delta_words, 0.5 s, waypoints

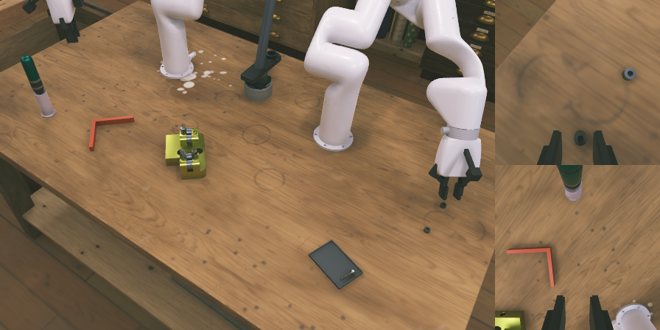R -514 658 1172, 0 100 1, -11 -1 99, 23. L 549 883 759, 0 90 -43, -100 0 0, 30. Camera 947, 0 72 69, 100 -1 0

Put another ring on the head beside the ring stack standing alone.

L left 3 down 32 near 7 tipaway 0 close 1
